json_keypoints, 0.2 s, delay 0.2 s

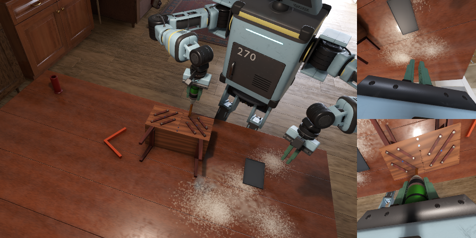R 392 -130 287, -1 -1 -100, 35 -94 1, 37. L 406 328 252, 34 -5 -94, 17 98 1, 12. Base. Camera 1142 270 1019, -59 -36 -73, -60 79 9
{"right": {"points": [392.4, -128.1, 406.7, 381.5, -102.9, 286.4, 401.6, -156.5, 287.0]}, "left": {"points": [365.4, 335.0, 364.8, 408.8, 344.3, 252.2, 403.2, 312.7, 252.0]}, "base": [0.0, 0.0, 0.000]}

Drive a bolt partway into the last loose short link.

{"right": {"points": [391.0, -128.6, 412.5, 386.6, -120.5, 292.4, 393.6, -139.3, 292.6]}, "left": {"points": [365.4, 335.1, 364.9, 409.0, 344.3, 252.3, 403.4, 312.8, 252.1]}, "base": [0.0, -0.2, 0.000]}
